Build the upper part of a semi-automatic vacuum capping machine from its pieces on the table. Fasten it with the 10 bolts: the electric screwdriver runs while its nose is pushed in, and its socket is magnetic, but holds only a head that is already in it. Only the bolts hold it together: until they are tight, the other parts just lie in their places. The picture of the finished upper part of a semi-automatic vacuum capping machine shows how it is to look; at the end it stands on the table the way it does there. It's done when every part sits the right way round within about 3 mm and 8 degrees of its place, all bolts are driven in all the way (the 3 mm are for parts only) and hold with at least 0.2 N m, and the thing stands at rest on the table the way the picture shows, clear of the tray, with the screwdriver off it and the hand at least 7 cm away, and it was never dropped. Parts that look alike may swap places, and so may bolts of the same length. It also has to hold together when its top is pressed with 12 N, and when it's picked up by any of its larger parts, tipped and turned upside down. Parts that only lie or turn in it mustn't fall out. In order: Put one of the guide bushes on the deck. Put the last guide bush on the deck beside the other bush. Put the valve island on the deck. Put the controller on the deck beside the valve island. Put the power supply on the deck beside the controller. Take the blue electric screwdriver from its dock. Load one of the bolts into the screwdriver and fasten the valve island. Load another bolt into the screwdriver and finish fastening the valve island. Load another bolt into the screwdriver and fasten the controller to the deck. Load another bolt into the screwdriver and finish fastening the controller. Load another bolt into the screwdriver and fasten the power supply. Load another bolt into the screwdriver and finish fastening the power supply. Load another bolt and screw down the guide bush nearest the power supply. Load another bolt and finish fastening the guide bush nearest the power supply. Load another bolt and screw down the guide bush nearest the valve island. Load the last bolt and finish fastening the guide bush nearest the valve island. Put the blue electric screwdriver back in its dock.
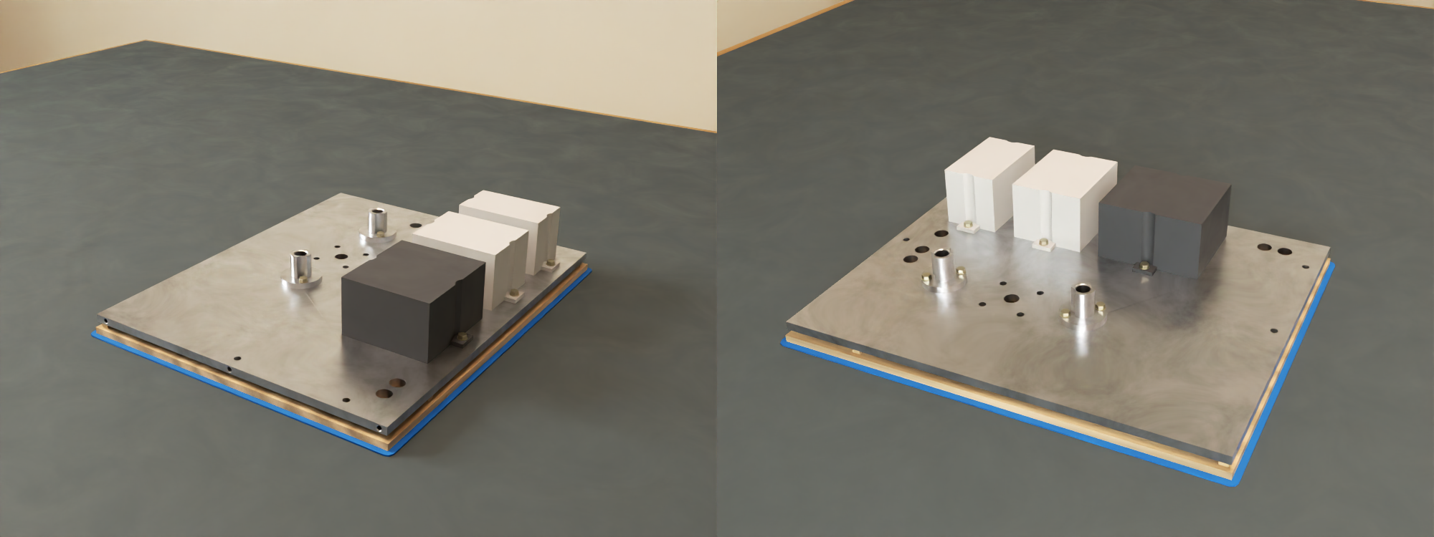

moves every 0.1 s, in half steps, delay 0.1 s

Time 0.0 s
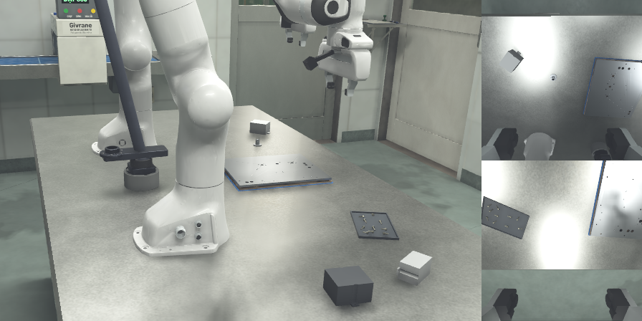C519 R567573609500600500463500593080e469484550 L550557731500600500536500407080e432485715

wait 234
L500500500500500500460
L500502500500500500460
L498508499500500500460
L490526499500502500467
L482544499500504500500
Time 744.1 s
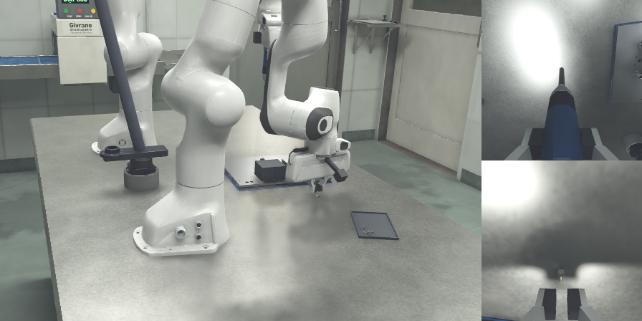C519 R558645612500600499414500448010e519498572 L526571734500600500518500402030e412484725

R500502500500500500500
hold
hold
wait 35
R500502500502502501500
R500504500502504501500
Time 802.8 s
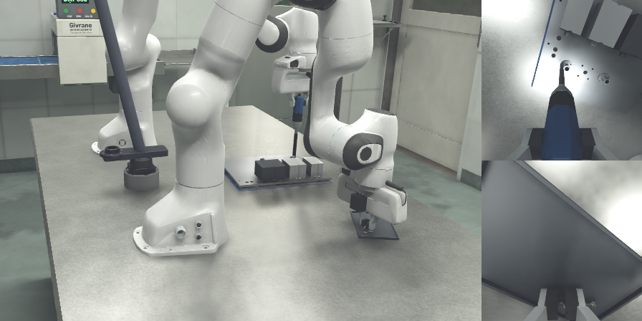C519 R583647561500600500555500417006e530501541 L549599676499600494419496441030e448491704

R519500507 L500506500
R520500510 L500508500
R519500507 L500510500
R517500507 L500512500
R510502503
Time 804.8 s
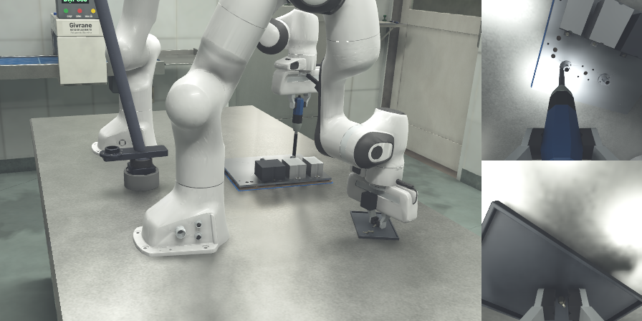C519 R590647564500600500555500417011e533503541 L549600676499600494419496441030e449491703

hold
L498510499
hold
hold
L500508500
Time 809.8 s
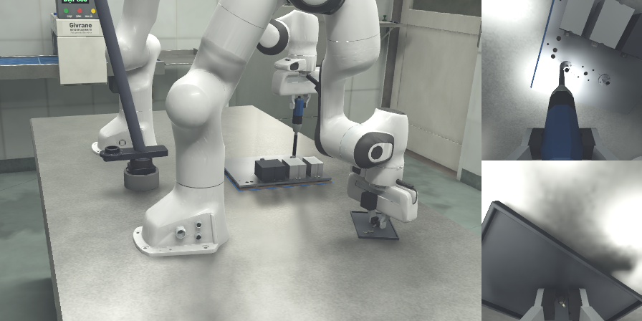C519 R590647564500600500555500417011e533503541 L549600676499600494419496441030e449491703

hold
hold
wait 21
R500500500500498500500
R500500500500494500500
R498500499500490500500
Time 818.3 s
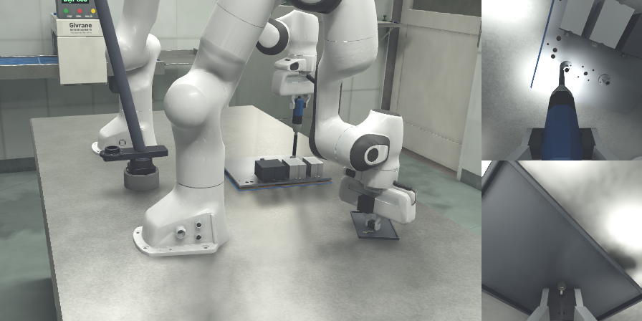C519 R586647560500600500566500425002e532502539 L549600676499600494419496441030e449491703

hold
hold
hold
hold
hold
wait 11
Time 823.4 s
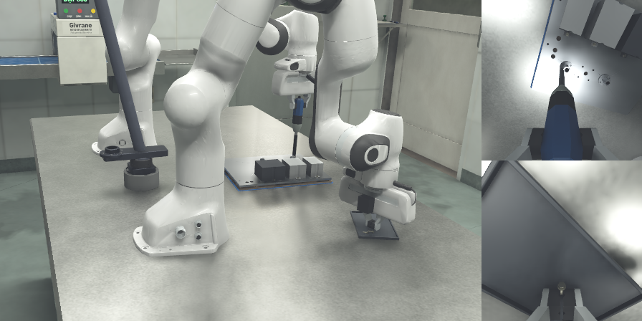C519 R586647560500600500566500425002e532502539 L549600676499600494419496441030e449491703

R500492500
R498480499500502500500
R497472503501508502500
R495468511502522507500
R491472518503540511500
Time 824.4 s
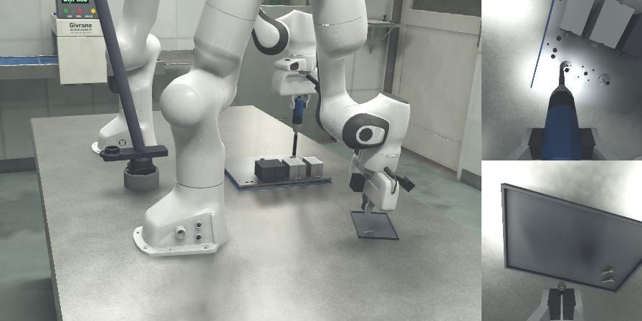C519 R582638568487599506512508401002e524496541 L549600676499600494419496441030e449491703

R481488532491574524500
R478490533489574526500
R480492534488572528500
R481490532486572529500 L498506499
R481490532481570530500 L500502500
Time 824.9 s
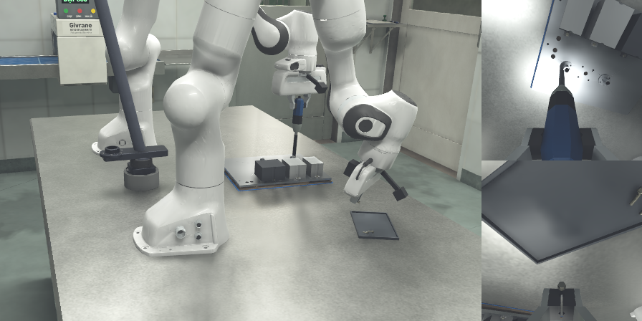C519 R576636576470594513443493418002e523495545 L549600676499600494419495441030e449491703

R483490532479570531500 L499492502
R480490534478568533500 L501480504
R480488534476568533500 L501466504
R481490532472566534500 L504454501
R481490532469564535500 L502454494501500498500
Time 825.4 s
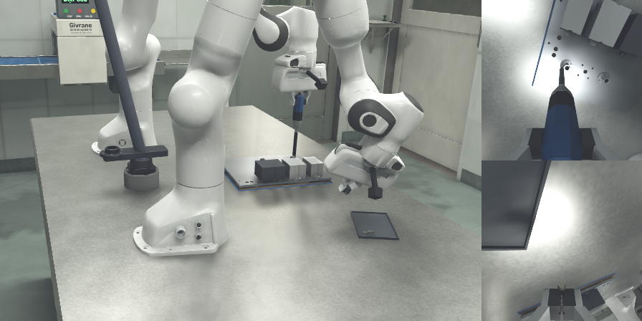C519 R571633585454586520413459474002e524496548 L549596676499600494419496441030e447490704

R478490533467562536500 L500456479499500496500
R483488532465560536500 L494462455498500493500
R481490532464558538500 L490468433498500491500
R481490532462558539500 L488472416499500489500
R479490531459556541500 L491474406497500489500
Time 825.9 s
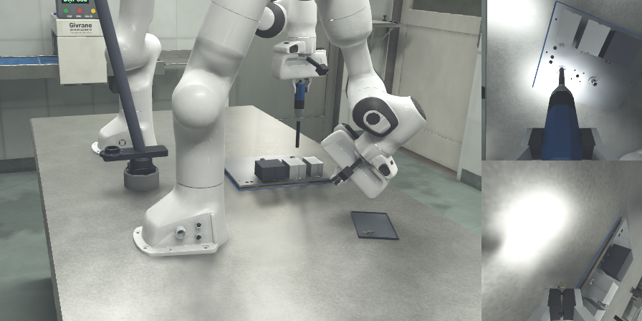C519 R566630594440575526436435540002e527498551 L548586668504600493419499441030e441488704

R481488532458552540500 L488474403495500488500
R481490532457550542500 L487472405496500486500
R481490532455550543500 L485472404496500486500
R481488532453548543500 L486472403496502486500
R483488532451544542500 L486472403495500488500
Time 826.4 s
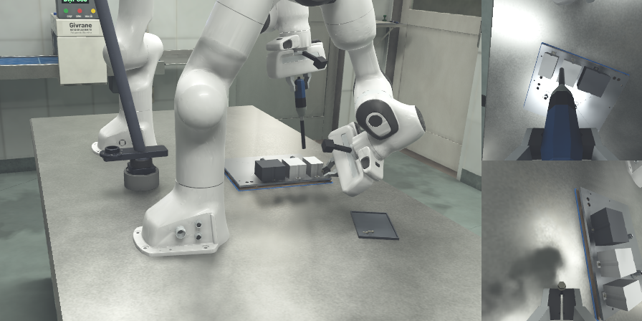C519 R560627604426559532500452588002e531501556 L545578639517598490420508440030e439488699

R483490532453540543500 L487474407495500488500
R484492529456534539500 L491482421497500489500
R488494521464526531500 L495492438498500491500
R492496514480514519500 L499502460497500495500
R496498507491506510500 L502508480
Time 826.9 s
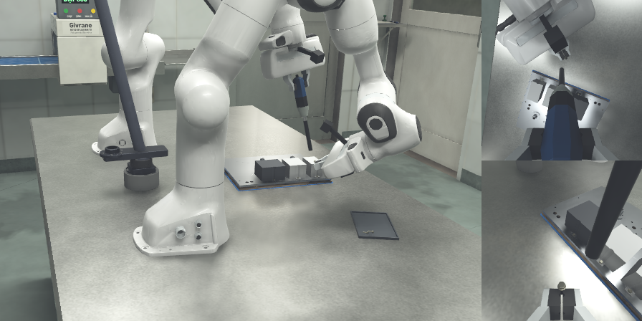C519 R556624611419547535538497592002e533504559 L542574618526596488421514440030e441490694

L502508494e501502490
L502502499
hold
L499500502501500498500
hold
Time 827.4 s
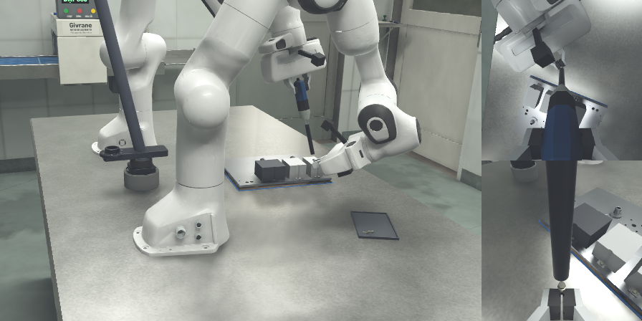C519 R555624611418545536540500592002e534505559 L543575617526596487421513440030e441490693

hold
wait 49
L500500500
L502502501
L502504499
L502504499
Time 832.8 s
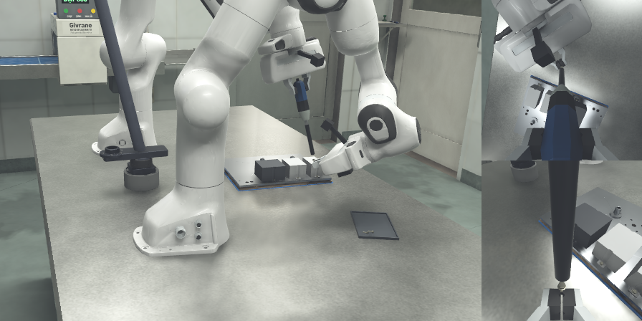C519 R555624611418545535540500592002e534505559 L543576617527595487421514440030e441490693

L501504498
L500504500
L500506500
L502506501
L502506499
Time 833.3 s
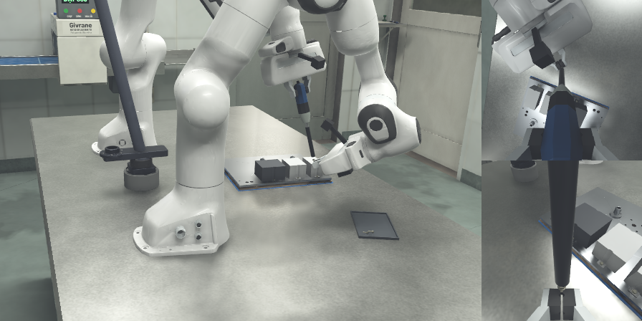C519 R555624611418545536540500592002e534505559 L543578617527595487421514440030e442491693

hold
L500500500
L499500502
hold
L500500500
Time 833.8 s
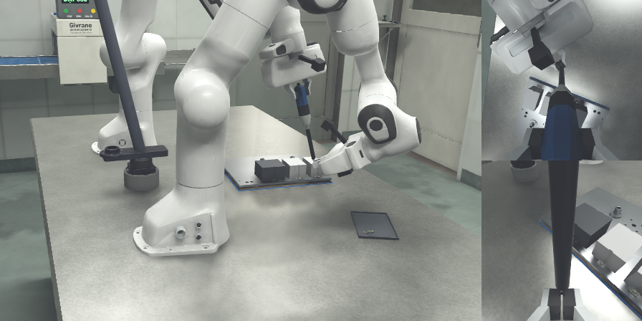C519 R555624611418545536540500592002e534505559 L543579617527595487421514440030e443491692

R500498500 L501500498498490501500
L501500498493476502500
L501500498491468504500
R500500500 L501500498491466504500
L501500498491466504500
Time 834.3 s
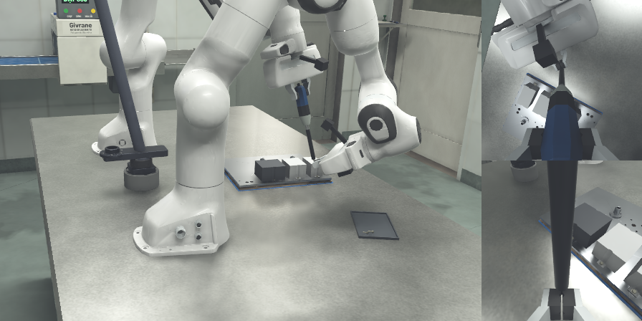C519 R555624611418545535540500592002e534505559 L543579616527595487431510428030e443491692

L500500500491466504500
L499500502491466504500
L500500500491466504500
L500500500491466504500
L500500500491466504500
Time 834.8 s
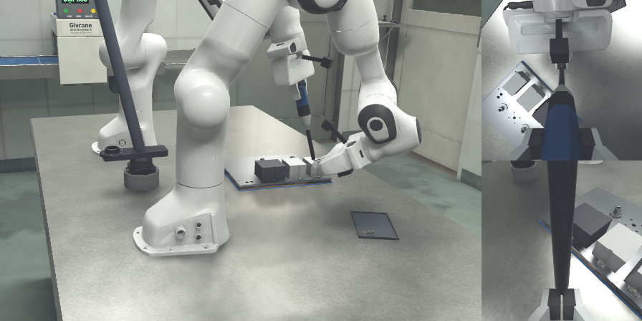C519 R555624611418545535540500592002e534505559 L543579616527595488459501409030e443491691

L500500500491464504500
L501500498493464504500
L501500498493466504500
L500498500491466502500
L500498500491466502500
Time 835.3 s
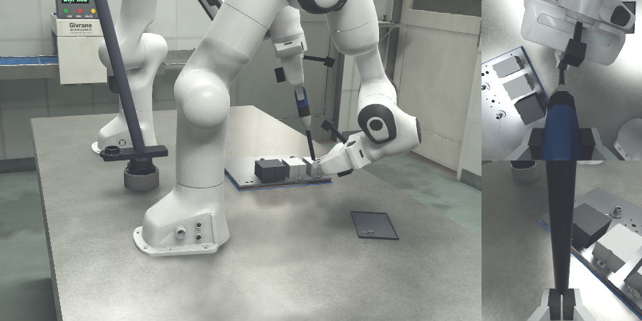C519 R555624611418545535540500592001e534505559 L544579616528596490495491401030e442491691

L500498500491466504500
L500498500493476502500
hold
hold
L500498500500500500500
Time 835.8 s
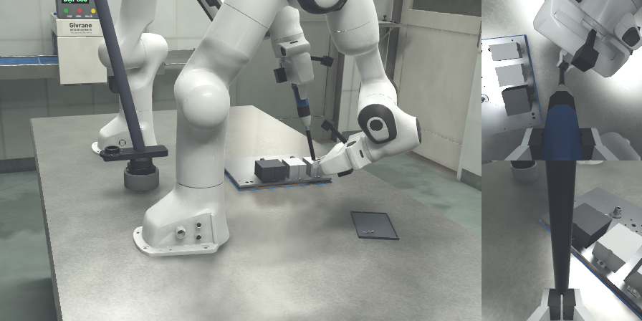C519 R555624611418545535540500592002e534505559 L543579616528595490516485402030e442491690

hold
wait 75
R500500500500500500515
R500500500500500500509
hold
hold
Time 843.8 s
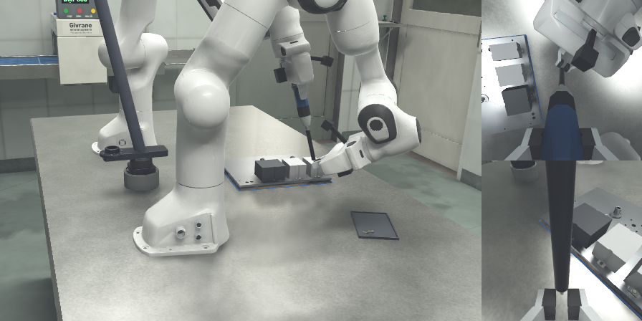C519 R555624611418545536540500592016e534505559 L543579616528596490516485402030e442492690

hold
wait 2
R502500501
R505500497
R512500493
R520500489503500497500 L500496500
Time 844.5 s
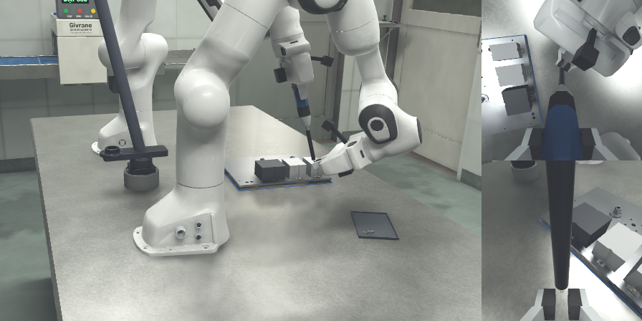C519 R556624611418545535540500592011e534505559 L543579616528596490516485402030e442492690

R523500484508494492500 L499494504
R525502476518486482506 L497492512501500502500
R523506469529476471500 L498494531503498505500
R521510462540468461500 L497498553504498507500
R520512460544462456500 L499502577506500510500
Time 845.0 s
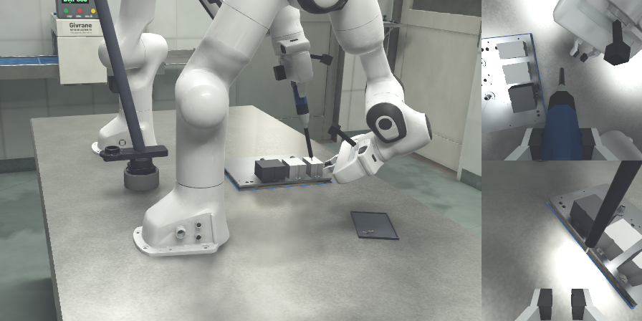C519 R562625605422553533525477594017e534505557 L543578620526596492517487402030e441491692

R520512458544458454500 L497508591507500512500
R520510460542454454500 L500510598508498515500
R518512457540452455500 L499512599510498515500
R518512457537450456500 L500512598508498515500
R519512455535448458500 L501516594509498513500
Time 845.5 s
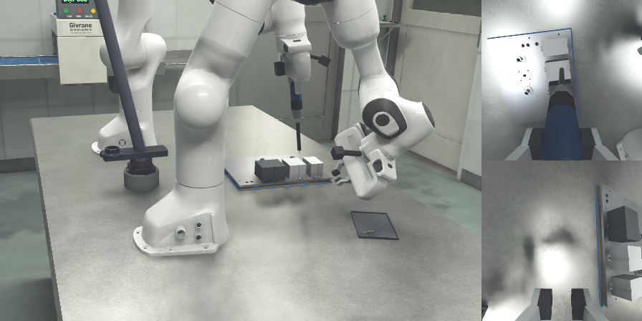C519 R568629593435570528470441575017e529500553 L542581645514599499518496402030e438488699

R520512458533444457500 L502522588509500513500
R520512458530442459500 L502532575507500510500
R518512457527440462500 L506542554504498507500
R519510455525440461500 L507548535
R520510458523438463500 L505542520
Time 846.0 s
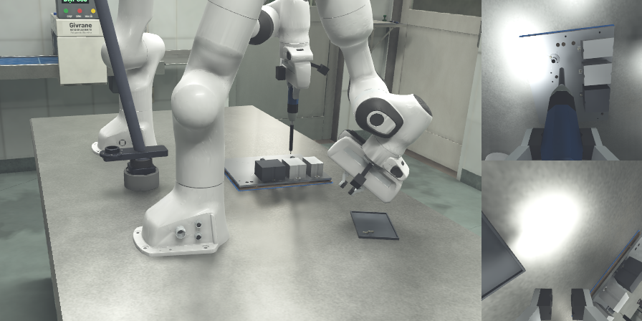C519 R573632582451585521419447525017e525497549 L543590665504600504519503402030e440488702

R520512458520436464500 L505526512
R520512458518434466500 L503514503
R521512456516432467500 L502504501
R518512457511432468500
R518512457509430469500
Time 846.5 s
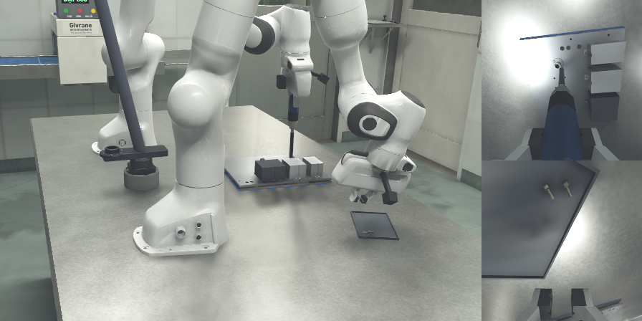C519 R579635570471595513411478460017e522495546 L544596667504600504519503402030e443489701

R518512457506430471500
R519512455503430474500
R519512455499430475500
R520512460497432474500
R514518466495442480500
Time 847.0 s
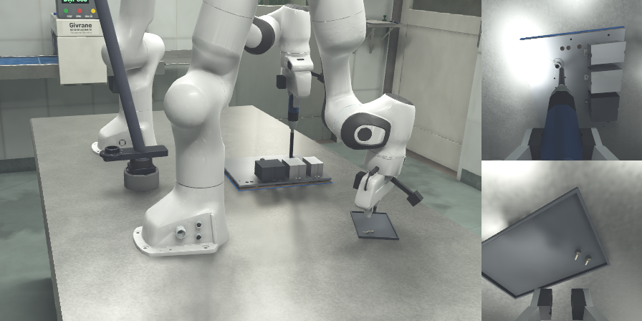C519 R584638558491600504453499412017e522495542 L544596667504600504519503402030e443489701

R511522474496456486500
R506526485498474491500
R504526493499490496500
R501518496499498498500
R501508498
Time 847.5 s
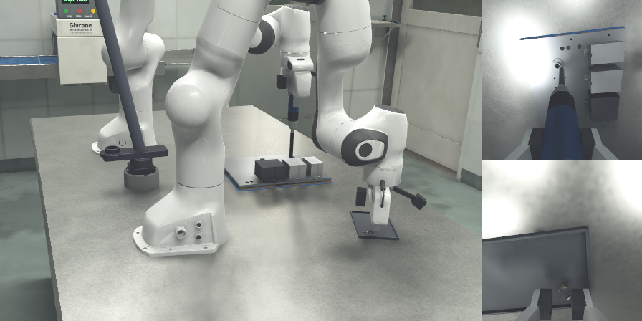C519 R586644554500600500481500402017e527498540 L544596667504600504519504402030e443489701

hold
hold
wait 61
R500502500 L499500502
L501502502
R500504500 L501504502
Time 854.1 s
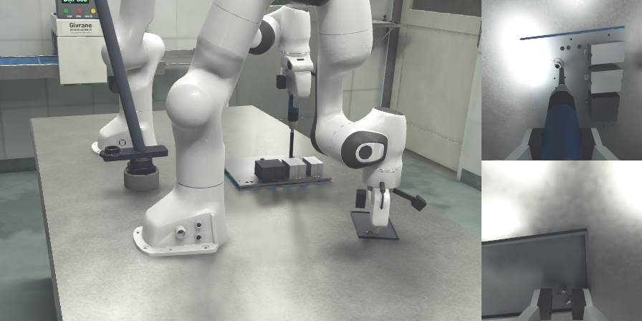C519 R586645553500600500481500402017e528499540 L544596667504600504519504402030e443489701

R502504501
R500504500 L500502500
R500504500
R498506499 L502500501
R500506500 L502500501
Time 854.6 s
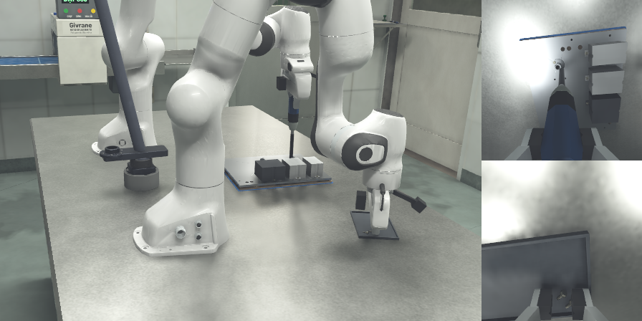C519 R586646553500600500481500402017e529500541 L544597667504600504519503402030e444490701

R500504500 L498500501
R500504500
L501498496
hold
L502498501
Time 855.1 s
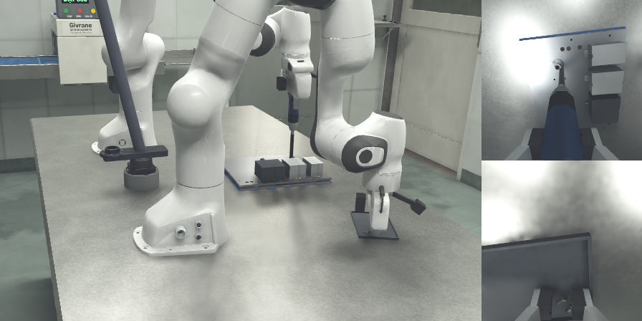C519 R586647553500600500481500402017e530501541 L544597667504600504519504402030e444490701

R500502500 L499498504
L496498501
L497500497
L503498497
L506500500
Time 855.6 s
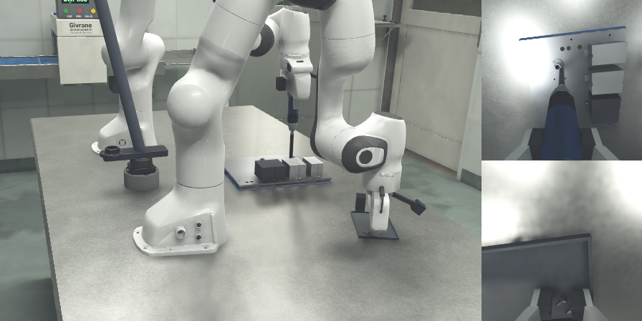C519 R586647553500600500481500402017e531501541 L544597667505600505519504402030e444490701

L501498504
L496498505
L498498501
L501500496
L501500496
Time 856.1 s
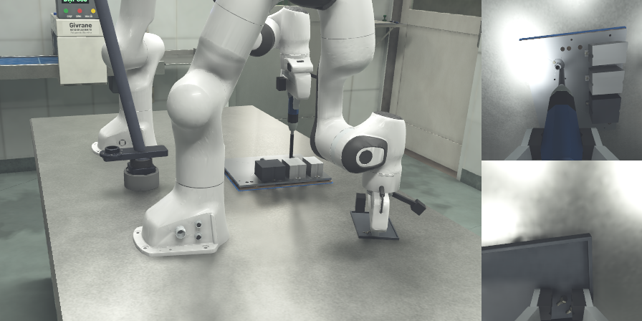C519 R586647553500600500481500402017e531501541 L544597667504600504519503402030e444490701

hold
hold
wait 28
R500500500500500500497
hold
R500500500500500500497
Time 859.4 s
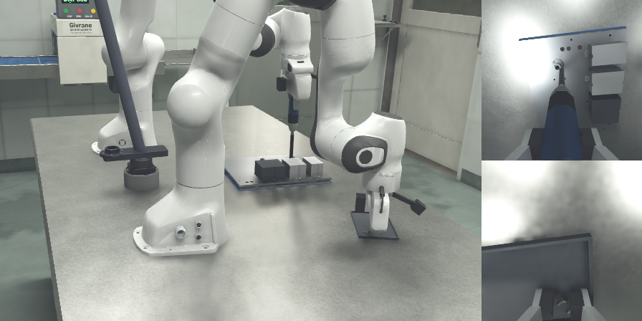C519 R586647554500600500481500402014e531501541 L544597667504600505519504402030e444490700

hold
R500500500500500500497
hold
R500500500500500500497
hold
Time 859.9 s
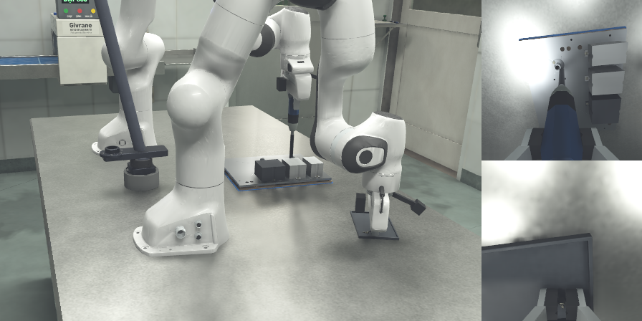C519 R586647554500600500481500402006e531501541 L544598667504600505519504402030e444490700

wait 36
R501498498 L500500500
R502498501 L500502500
R508498502 L500504500
R513498506
R517498507 L499502502
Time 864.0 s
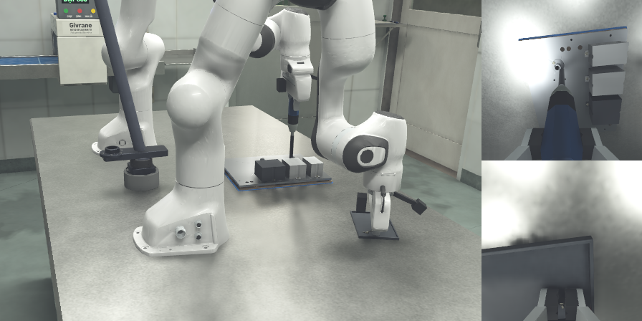C519 R587647554500600500481500402006e531501541 L544598667504600505519504402030e444490700

R519500507 L499504502
R519502507 L500506500
R517502507 L500508500
R511500505 L500510500
R506500502500500500505 L499510502
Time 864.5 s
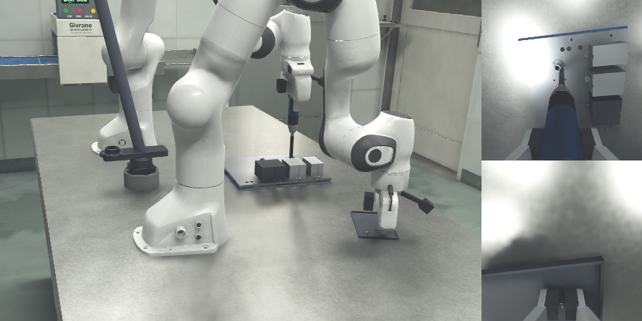C519 R592647556500600500481500402006e532502541 L544599667504600505519504402030e445490700

R502500501 L499512502
hold
hold
hold
hold
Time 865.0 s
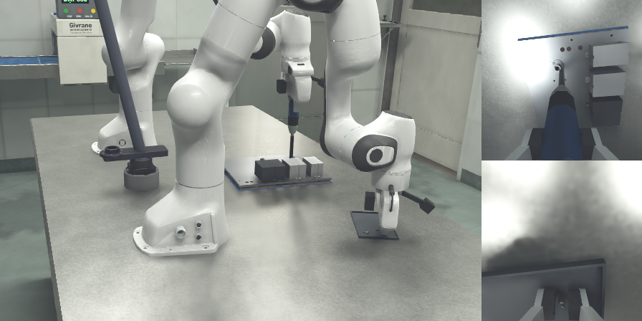C519 R592647556500600500481500402011e533502541 L545599667504600504519504402030e445490700

hold
hold
hold
hold
L499510502
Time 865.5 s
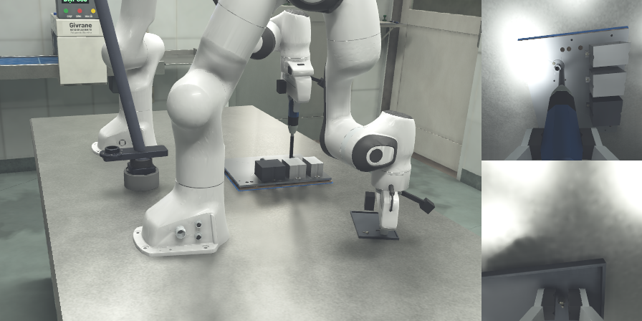C519 R592647556500600500481500402011e533502541 L545599667504600504519504402030e445490700

hold
hold
hold
L498510499
hold
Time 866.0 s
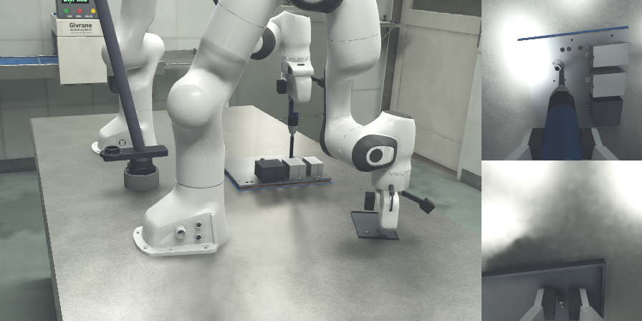C519 R592647556500600500481500402011e533502541 L545600667504600504519503402030e445490700

hold
L499510502
hold
hold
hold
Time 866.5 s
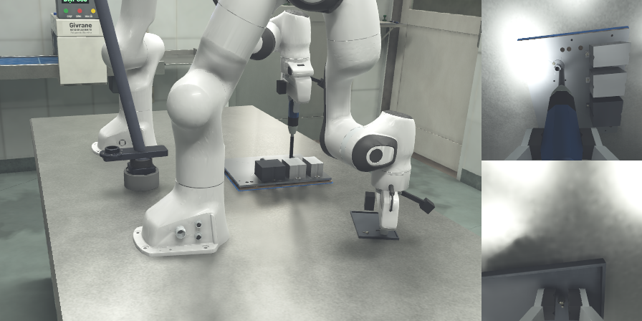C519 R592647556500600500481500402011e533502541 L545600667504600504519504402030e445490700

hold
hold
hold
hold
hold
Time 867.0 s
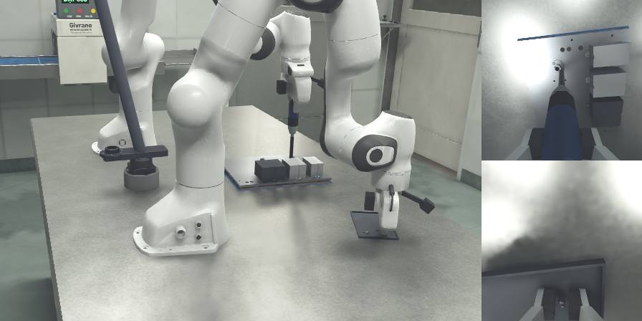C519 R592647556500600500481500402011e533502541 L545600667504600504519504402030e445490700

hold
hold
hold
L500510500
hold
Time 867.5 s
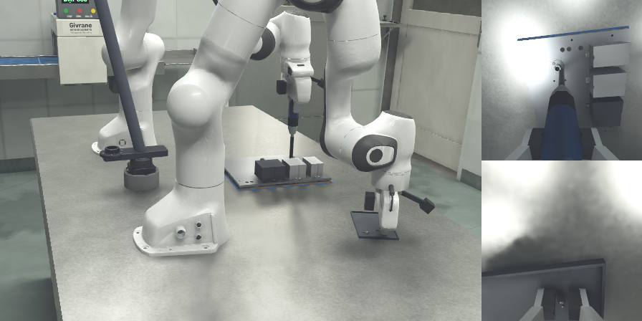C519 R592647556500600500481500402011e533502541 L545600667504600505519504402030e445490700

hold
hold
hold
hold
hold
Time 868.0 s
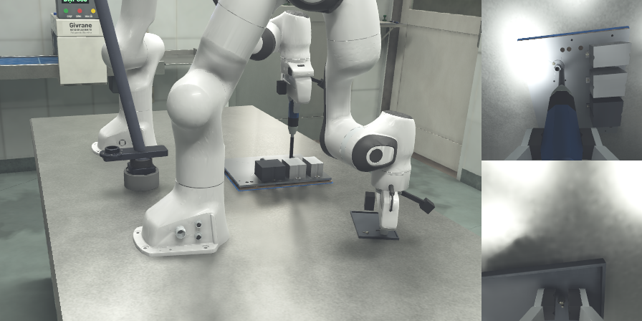C519 R592647556500600500481500402011e533502541 L545600667504600505519504402030e446490700

hold
hold
hold
hold
hold
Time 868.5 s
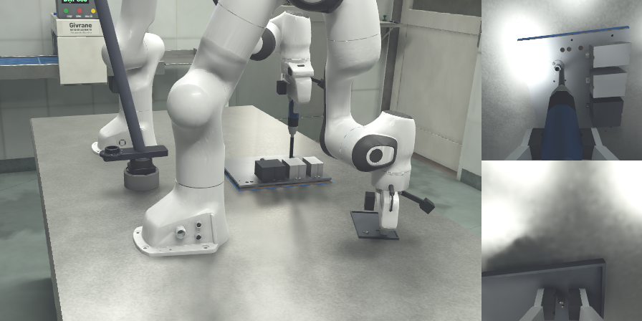C519 R592647556500600500481500402011e533502541 L545600667504600505519504402030e446490700

hold
hold
hold
hold
hold
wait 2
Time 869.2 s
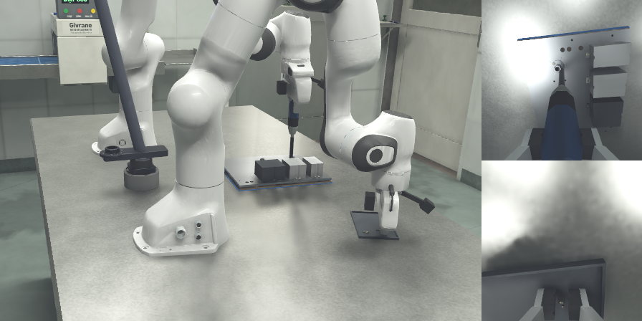C519 R592647556500600500481500402011e533502541 L545600667504600505519504402030e446491700

hold
hold
hold
hold
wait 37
R498500501
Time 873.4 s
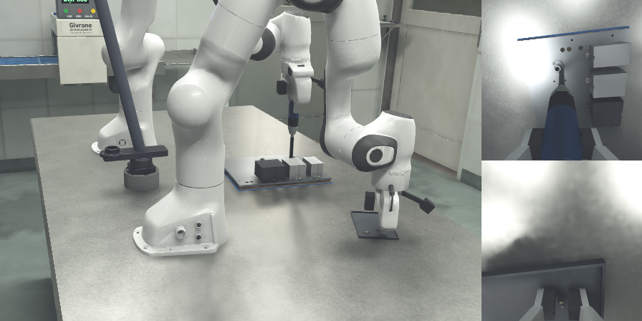C519 R592647556500600500481500402011e533502541 L545600667504600505519504402030e446491700

R493500502
R489500501
R485500502
R484502504
R487502503
